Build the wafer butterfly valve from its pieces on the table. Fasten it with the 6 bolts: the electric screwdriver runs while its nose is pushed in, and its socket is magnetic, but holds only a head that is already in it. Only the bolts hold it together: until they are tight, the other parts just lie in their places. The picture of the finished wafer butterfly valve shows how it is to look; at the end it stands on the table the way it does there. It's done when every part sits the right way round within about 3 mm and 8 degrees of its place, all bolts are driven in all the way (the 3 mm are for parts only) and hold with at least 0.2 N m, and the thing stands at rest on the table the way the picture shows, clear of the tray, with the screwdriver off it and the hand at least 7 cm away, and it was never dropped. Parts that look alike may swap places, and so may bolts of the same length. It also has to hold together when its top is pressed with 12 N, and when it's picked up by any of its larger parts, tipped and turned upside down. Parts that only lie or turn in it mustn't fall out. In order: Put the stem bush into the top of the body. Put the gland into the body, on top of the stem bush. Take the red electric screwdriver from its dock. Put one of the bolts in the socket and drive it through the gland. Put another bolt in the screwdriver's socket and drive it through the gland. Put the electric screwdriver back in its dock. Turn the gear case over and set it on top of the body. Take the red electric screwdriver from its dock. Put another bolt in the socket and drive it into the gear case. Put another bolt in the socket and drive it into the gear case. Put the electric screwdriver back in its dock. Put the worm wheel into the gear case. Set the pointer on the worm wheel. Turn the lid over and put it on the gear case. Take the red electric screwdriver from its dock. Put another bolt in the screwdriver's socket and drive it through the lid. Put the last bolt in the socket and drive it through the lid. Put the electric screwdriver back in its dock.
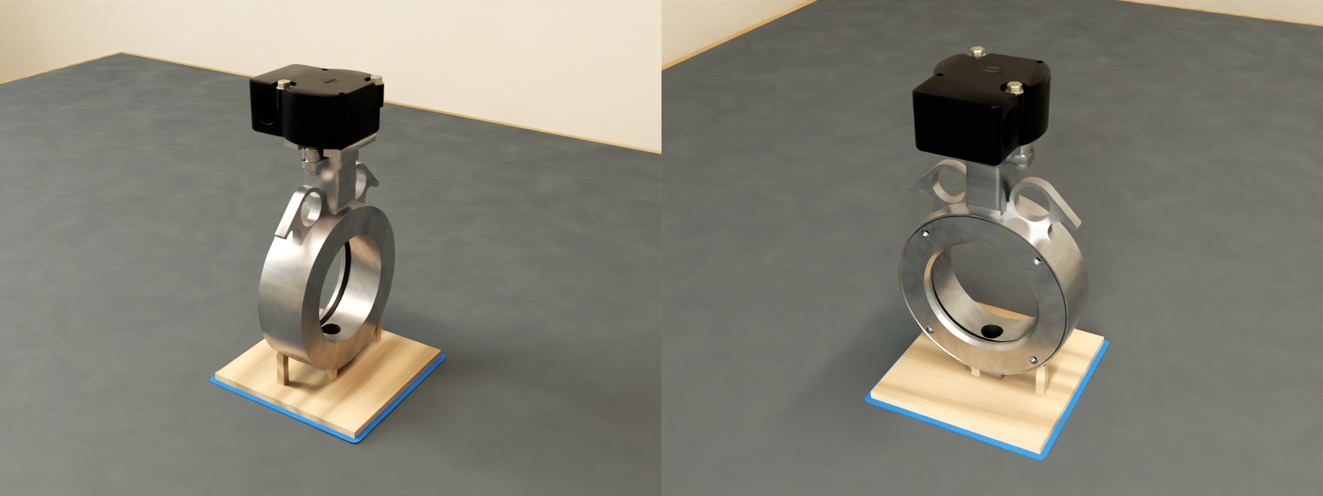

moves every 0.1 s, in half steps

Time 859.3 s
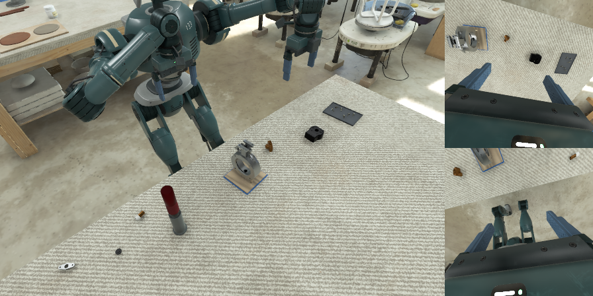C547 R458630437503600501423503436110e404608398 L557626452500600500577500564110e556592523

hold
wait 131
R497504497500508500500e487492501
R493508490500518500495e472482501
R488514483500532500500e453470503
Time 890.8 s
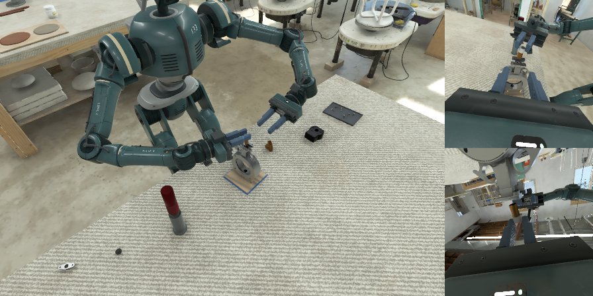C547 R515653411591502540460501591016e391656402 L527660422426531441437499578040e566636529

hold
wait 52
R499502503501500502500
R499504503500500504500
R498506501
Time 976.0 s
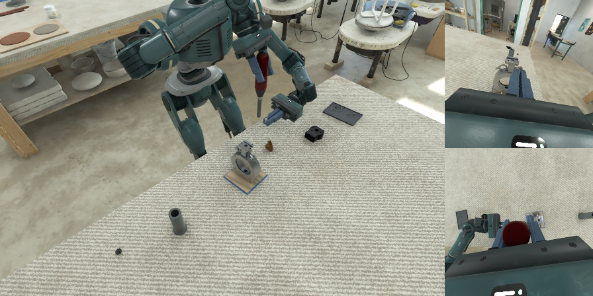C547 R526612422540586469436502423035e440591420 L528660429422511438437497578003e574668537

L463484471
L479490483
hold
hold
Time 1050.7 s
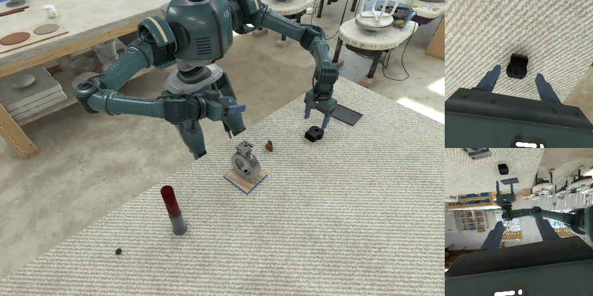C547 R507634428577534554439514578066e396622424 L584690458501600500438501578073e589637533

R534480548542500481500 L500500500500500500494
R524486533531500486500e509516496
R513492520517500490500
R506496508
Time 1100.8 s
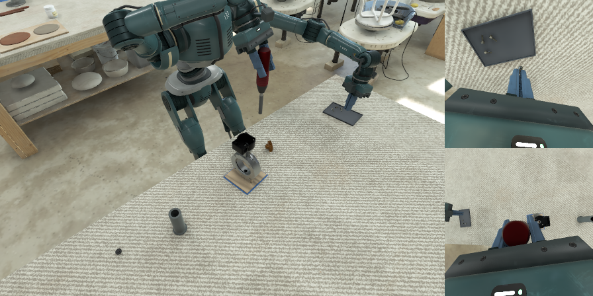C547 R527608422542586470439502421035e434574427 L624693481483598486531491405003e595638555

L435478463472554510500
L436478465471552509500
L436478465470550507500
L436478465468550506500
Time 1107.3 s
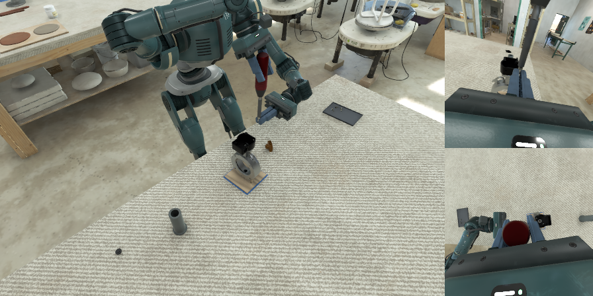C547 R527613423542586470439502421035e433575426 L522654425423511438437499578003e567671531

R500506500
R500504500
R500504500
R498506501
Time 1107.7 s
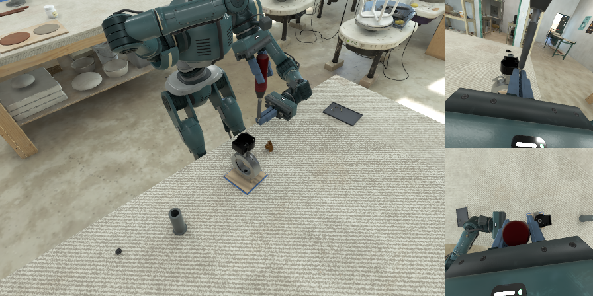C547 R527614423542586470439502421035e433576426 L522655425423512438437498578003e567671531

hold
R500506500
R501506502
R501506502
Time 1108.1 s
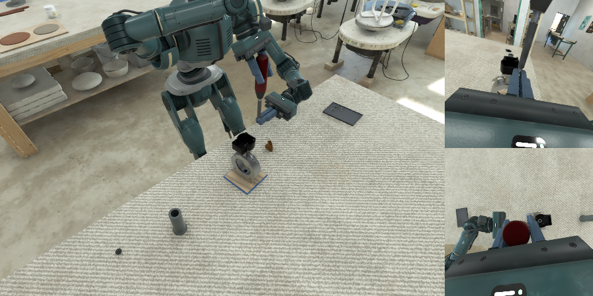C547 R526614423542586470439502421035e433576426 L522655425423512438437499578003e567670531

hold
R500508500
R500508500
hold
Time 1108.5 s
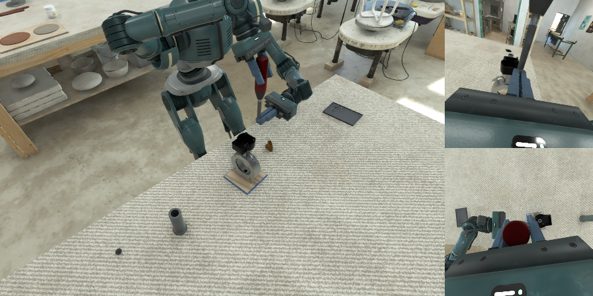C547 R526615423542586469439502421035e433576426 L522654425423512438437499578002e567670531

R500506500
R500506500
R500508500
hold
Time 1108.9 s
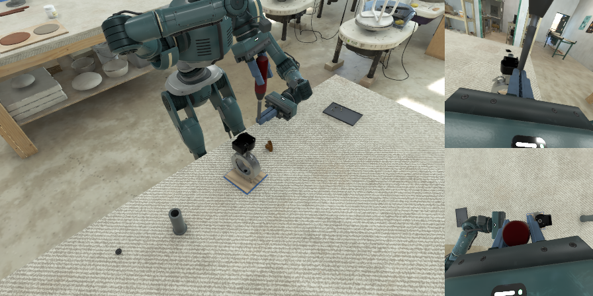C547 R526615423542586470439502421035e432576426 L522654425423512438437499578003e567670531

R500508500
R500506500
R500500500
R501498502
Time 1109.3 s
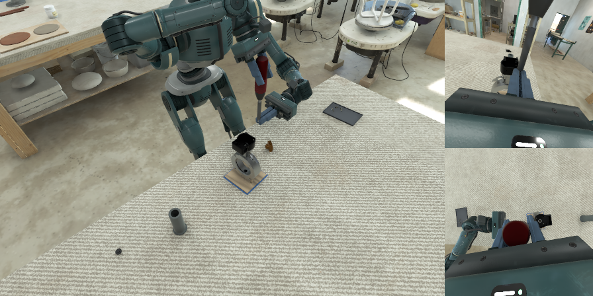C547 R526615423542586470439502421035e432576426 L522654425423511438437499578002e567670531

R501500502
hold
hold
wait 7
R500500500 L500498500500500500515
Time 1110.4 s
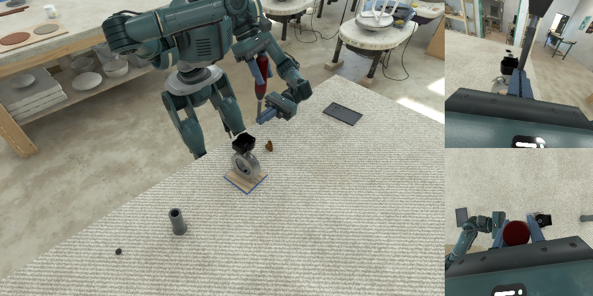C547 R526615423542586470439502421035e433576426 L522654425423511438437499578002e567670531

R500498500 L500498500500500500514
hold
hold
hold
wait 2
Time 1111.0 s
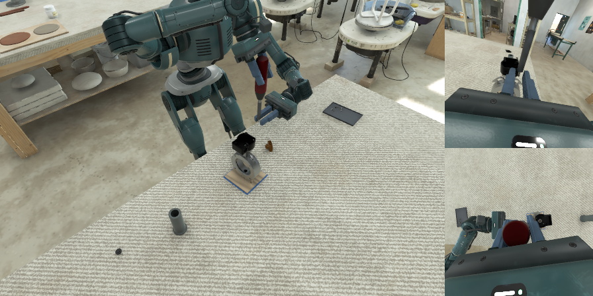C547 R527615423542586470439502421035e433576426 L522654425423511438437499578016e567670531

hold
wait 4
R500496500
R500492500 L501504502502500499500
R498488501 L500508500503500497500
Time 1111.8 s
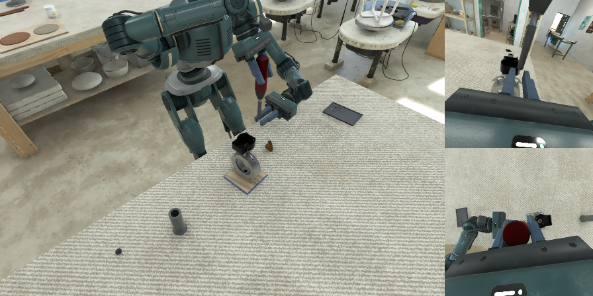C547 R527614423542586470439502421035e433576426 L522655425423512438437498578016e567670531

R493488490 L500510500504500494500
R488492473 L500512500506500493500
R481502456 L500510500506500493500
R476514447e472518491 L498510501506500493500
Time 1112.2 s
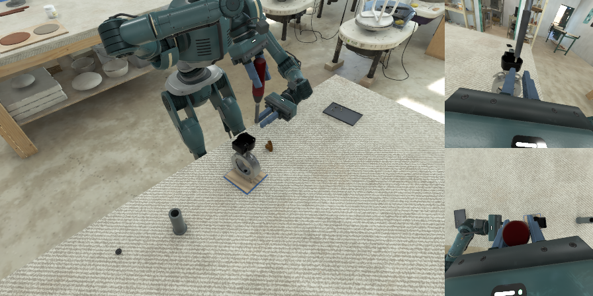C547 R523614416542586470439502421035e430578425 L522657425423519438437498578016e568669531

R477520449 L498506501504500494500
R481520458 L500502500
R489516474
R495512489
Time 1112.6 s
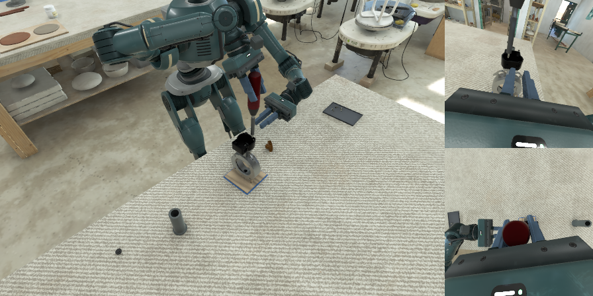C547 R520618408542586470439502421035e425582423 L522658425424521439437499578016e569668531

hold
R500500500
hold
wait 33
R500500500
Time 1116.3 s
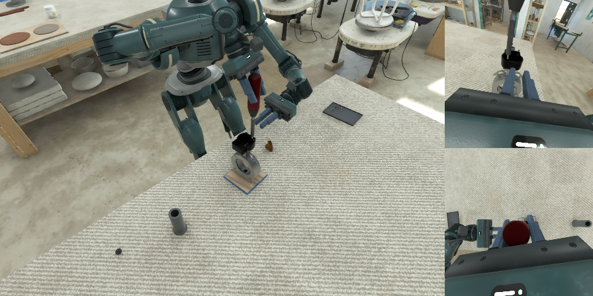C547 R520619408542586470439502421035e425582423 L522658425424521439437499578016e569668531

R500502500
R500506500
R498508501
R498508501
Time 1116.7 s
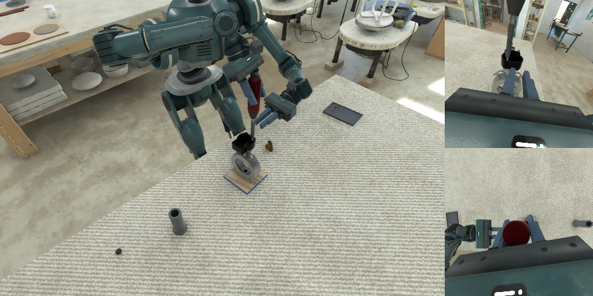C547 R520621408542586470439502421035e425583422 L522658425424521439437499578016e569668531

R499508503
R499508503
R500508500
R500508500
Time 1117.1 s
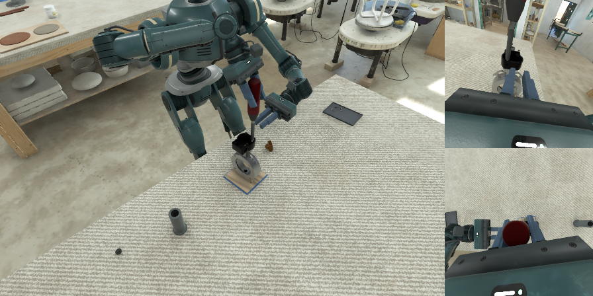C547 R520623408542586470439502421035e425584422 L522658425424521439437499578016e569668531

R501508502
R501506502
R501508502
R500508500
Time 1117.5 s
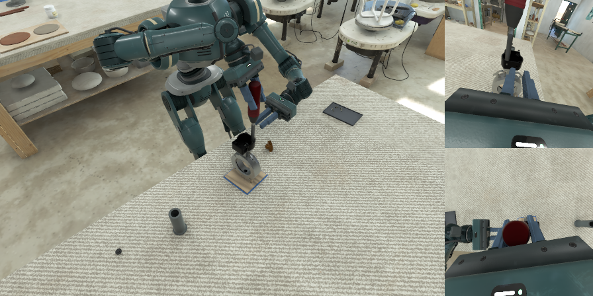C547 R520625408542586470439502421035e425585422 L522658425424521439437499578016e569668531

R500508500
R499506503
R499506503
R500508500
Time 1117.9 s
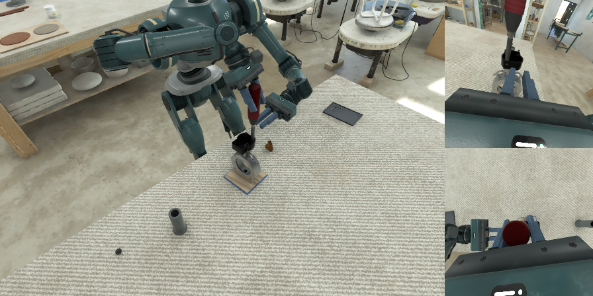C547 R520627408542586469439502421035e425585421 L522658425424521439437499578016e569668531

R500508500503500501500
hold
L500502500
hold
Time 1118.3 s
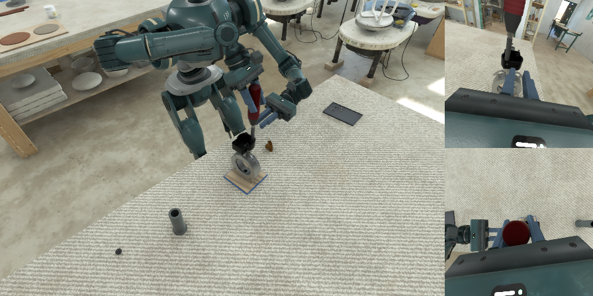C547 R520628408542586470439502421035e425586421 L522658425424521439437499578016e569668531

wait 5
R499506503
R501510502
R500512500
R500514500e498498501
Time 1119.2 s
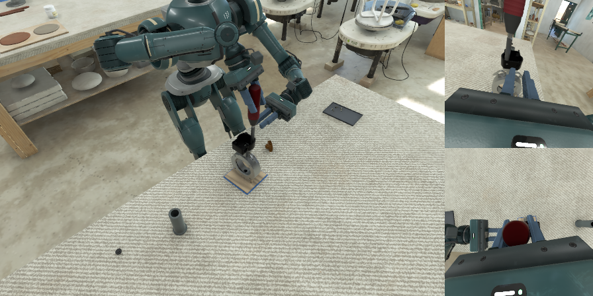C547 R520628408542586470439502421035e425586421 L522658425424521439437499578016e569668531

R500514500 L500500500
R501514502
L500500500502500499500
R500514500
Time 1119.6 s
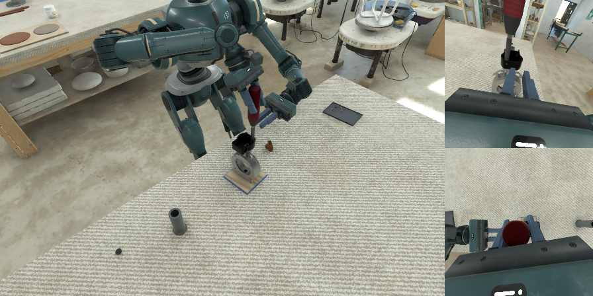C547 R520629408542586469439501421035e425585421 L522658425424521439437499578016e569668531

R500516500
hold
R500516500
R500518500
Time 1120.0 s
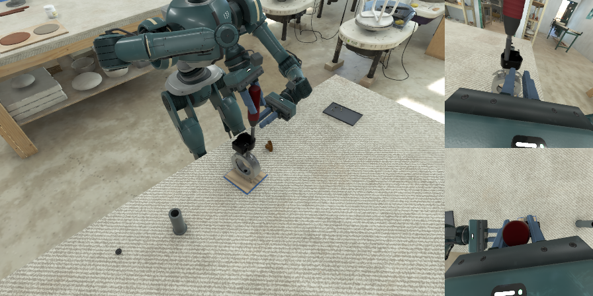C547 R520629408542586469439501421035e425585421 L522658425424522439437499578016e569668531

hold
hold
R500518500
hold
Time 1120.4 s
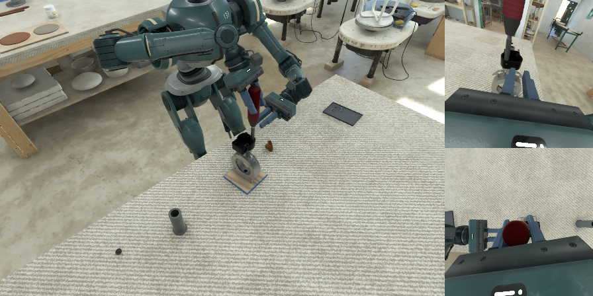C547 R520629408542586469439501421035e425585421 L522658425424522439437499578016e569668531

R500518500
R500520500
hold
R500520500
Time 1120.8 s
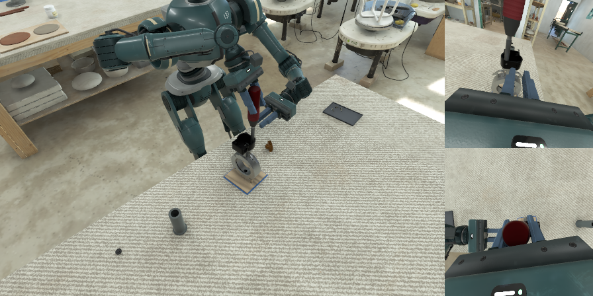C547 R520629408542586469439501421035e425586421 L522658425424522439437499578016e569668531

R500522500
hold
hold
R502522499
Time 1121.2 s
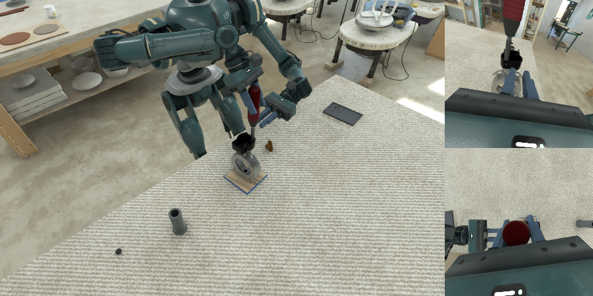C547 R520629408542585469439501421035e425586421 L522658425424522439437499578016e569668531

hold
hold
hold
hold
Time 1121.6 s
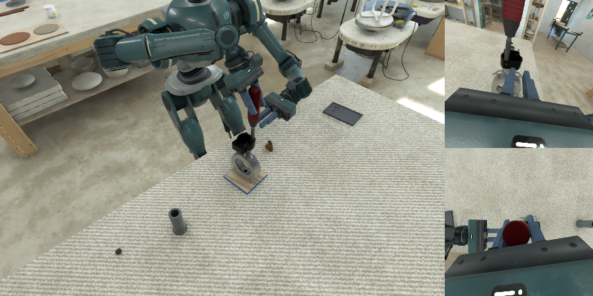C547 R520630408542586469439501421035e425586421 L522658425424522439437499578016e569668531

hold
hold
R499520498
hold
